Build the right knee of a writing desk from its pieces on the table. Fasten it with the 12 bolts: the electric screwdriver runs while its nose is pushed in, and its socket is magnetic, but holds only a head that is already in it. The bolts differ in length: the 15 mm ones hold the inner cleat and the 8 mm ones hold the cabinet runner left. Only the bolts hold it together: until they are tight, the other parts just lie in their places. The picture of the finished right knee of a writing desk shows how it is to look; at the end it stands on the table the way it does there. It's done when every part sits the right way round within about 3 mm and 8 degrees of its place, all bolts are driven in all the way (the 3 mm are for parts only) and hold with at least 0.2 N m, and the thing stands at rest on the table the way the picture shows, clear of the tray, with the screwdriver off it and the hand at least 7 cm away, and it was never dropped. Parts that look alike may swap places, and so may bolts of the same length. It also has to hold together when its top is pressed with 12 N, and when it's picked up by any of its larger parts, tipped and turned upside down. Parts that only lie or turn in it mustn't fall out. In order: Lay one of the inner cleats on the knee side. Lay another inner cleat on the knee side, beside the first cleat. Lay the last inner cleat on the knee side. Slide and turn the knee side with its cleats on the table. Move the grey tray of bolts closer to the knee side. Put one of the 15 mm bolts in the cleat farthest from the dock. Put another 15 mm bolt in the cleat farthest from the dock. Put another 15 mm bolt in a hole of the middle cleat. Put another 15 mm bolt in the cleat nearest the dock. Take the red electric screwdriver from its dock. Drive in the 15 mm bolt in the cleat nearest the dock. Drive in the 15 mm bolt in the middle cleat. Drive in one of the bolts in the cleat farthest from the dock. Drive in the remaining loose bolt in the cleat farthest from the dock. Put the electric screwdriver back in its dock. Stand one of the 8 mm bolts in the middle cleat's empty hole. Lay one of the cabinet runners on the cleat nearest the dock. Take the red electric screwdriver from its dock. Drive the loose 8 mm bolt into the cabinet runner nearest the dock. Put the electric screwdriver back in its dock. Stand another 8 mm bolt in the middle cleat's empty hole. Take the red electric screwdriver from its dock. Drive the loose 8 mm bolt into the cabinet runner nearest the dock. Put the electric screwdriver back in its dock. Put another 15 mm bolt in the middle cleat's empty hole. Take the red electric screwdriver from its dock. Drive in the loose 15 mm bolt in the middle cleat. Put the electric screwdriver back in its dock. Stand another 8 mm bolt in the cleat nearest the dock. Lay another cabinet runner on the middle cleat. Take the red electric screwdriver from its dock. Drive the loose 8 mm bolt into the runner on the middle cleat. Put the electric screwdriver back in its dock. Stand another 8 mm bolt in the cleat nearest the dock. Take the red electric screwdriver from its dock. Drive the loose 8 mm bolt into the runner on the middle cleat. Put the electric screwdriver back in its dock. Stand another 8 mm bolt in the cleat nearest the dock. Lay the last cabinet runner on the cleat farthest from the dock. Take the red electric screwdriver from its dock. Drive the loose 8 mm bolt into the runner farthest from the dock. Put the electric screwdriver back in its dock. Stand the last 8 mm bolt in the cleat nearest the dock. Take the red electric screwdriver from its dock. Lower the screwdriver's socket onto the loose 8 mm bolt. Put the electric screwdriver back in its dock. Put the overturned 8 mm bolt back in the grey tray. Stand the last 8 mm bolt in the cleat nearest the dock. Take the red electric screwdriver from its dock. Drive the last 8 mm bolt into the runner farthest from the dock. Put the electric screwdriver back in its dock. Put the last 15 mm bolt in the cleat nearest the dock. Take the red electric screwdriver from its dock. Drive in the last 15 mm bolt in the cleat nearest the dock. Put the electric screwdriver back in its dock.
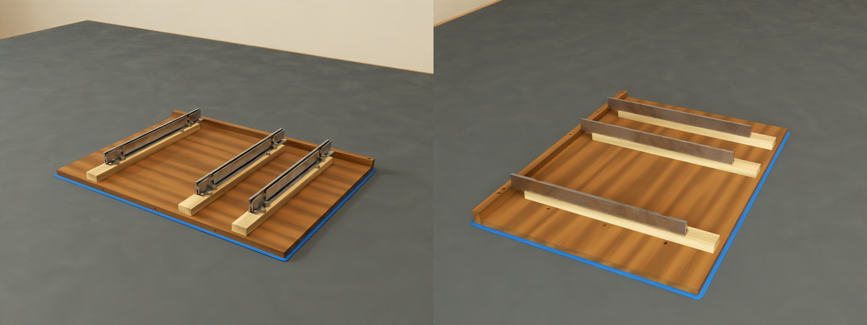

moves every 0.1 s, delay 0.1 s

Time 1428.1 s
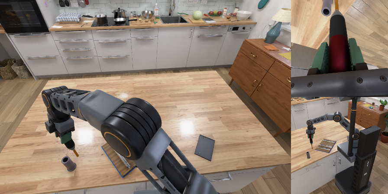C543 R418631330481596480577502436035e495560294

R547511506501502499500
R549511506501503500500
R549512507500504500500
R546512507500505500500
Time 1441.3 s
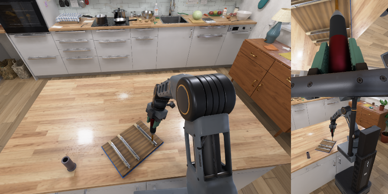C543 R509654365480597483566501425035e531553308

hold
R501501500
R501501500
R501501500
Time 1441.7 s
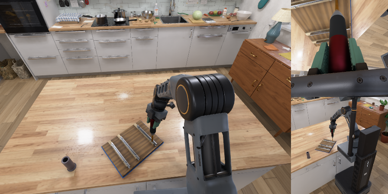C543 R509655365480597483566501425035e531553309

R501501500
hold
R500500500
R500500500
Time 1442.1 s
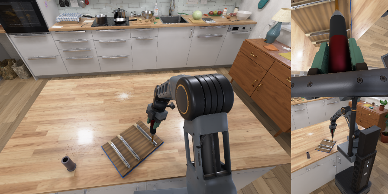C543 R510656365480597483566501425035e531554309

R500500500
hold
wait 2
R500500500
hold
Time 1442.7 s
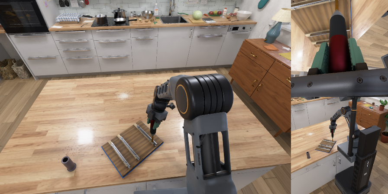C543 R510657365480597483566501425035e531554309

hold
R500499499
hold
R500500500
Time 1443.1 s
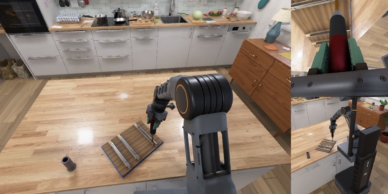C543 R509657365480597483566501425035e531554309

hold
R500499500
hold
hold
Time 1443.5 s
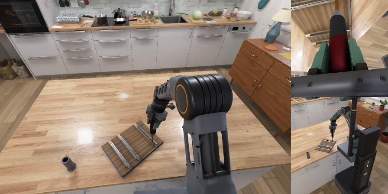C543 R509657365480597483566501425035e531554310

hold
hold
hold
hold
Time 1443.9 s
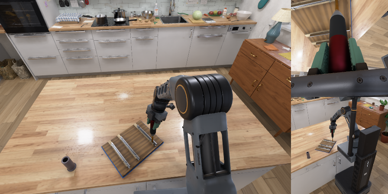C543 R509657365480597483566501425035e531554309

hold
hold
hold
hold
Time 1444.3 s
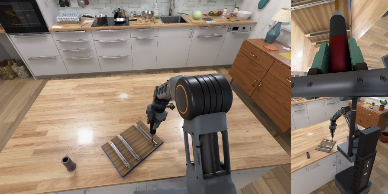C543 R509657365480597483566501425035e531554309

hold
hold
hold
hold
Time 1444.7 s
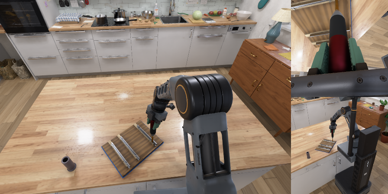C543 R509657365480597483566501425035e531554309

hold
hold
hold
hold
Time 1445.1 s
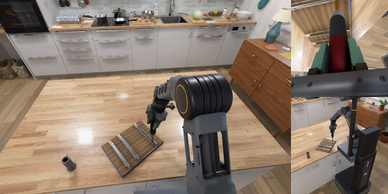C543 R509657365480597483566501425035e531554309

hold
hold
hold
hold
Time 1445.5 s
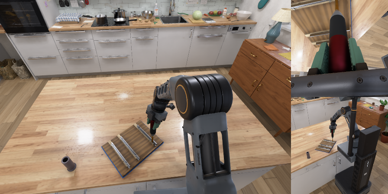C543 R509657365480597483566501425035e531554309

hold
hold
hold
hold
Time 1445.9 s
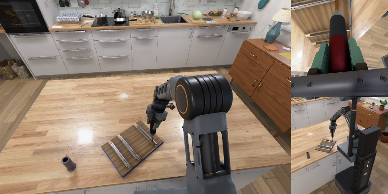C543 R509657365480597483566501425035e531554309

hold
hold
hold
hold
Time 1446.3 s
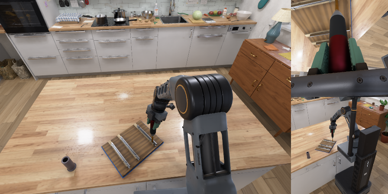C543 R509657365480597483566501425035e531554309

hold
hold
hold
R501500500
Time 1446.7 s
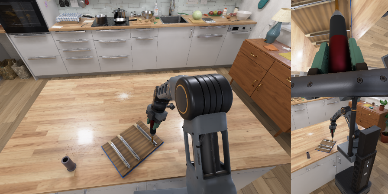C543 R509657365480597483566501425035e531554309

R501502500
hold
R500503500
R500503500
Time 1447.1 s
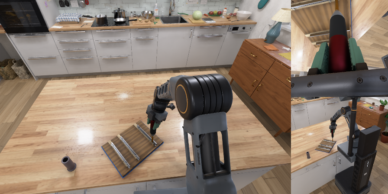C543 R510657365480597483566501425035e531554310

R501503500
R500503500
R500503500
R500503500
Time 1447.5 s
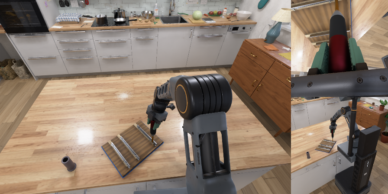C543 R510658365480597483566501425035e531554310

hold
hold
R499503500
hold
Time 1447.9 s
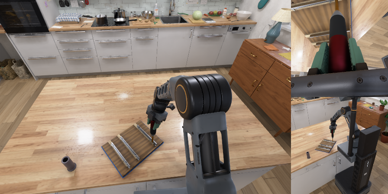C543 R510658365480597483566501425035e531555310

hold
hold
hold
R500502501
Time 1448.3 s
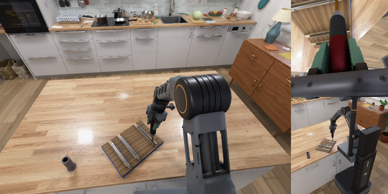C543 R509658365480597483566500425035e531555310

hold
R500503500
hold
R500503500
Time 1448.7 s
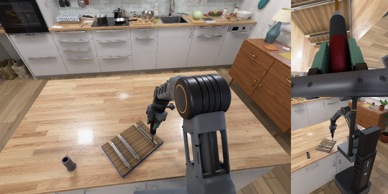C543 R510658365480597483566500425035e531555311

hold
R500503500
hold
hold
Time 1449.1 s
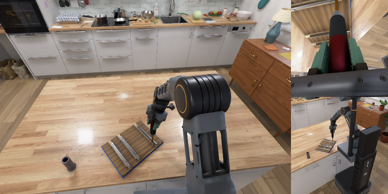C543 R510658365480597483566500425035e531555311

R500503500
R500503499
R500504499
hold
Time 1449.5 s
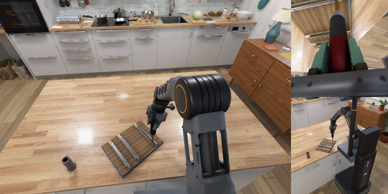C543 R510659365480597483566501425035e531555311

hold
R500503500
hold
hold
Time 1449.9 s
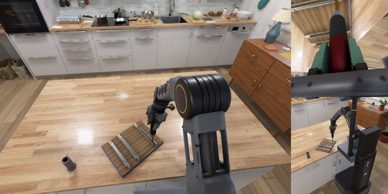C543 R510659365480597483566501425035e531555311

hold
R500503500
hold
hold
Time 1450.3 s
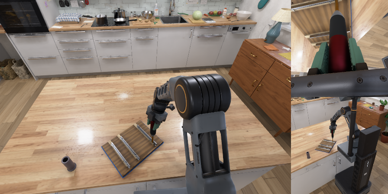C543 R510659365480597483566501425035e531555311

hold
hold
hold
R500502501
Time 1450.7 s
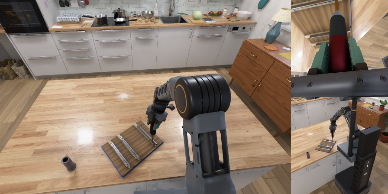C543 R510659365480597483566501425035e531555311

R500500501
R500499500
R500499500
hold
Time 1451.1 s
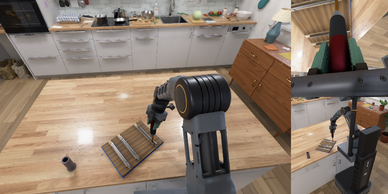C543 R510658365480597483566500425035e531555310

hold
hold
hold
hold
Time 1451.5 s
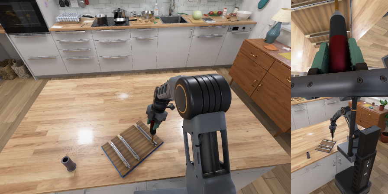C543 R510658365480597483566500425035e531555310

hold
hold
hold
R500500500
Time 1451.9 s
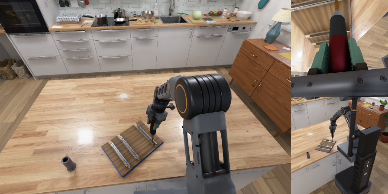C543 R510658365480597483566500425035e531555310

R500499500
R500497499
R500495499
R500494500
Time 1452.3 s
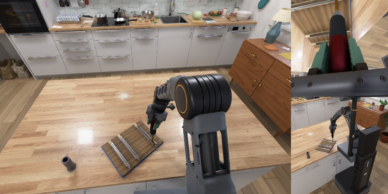C543 R510658365480597483566501425035e531554310

hold
R501497501
hold
R500498500
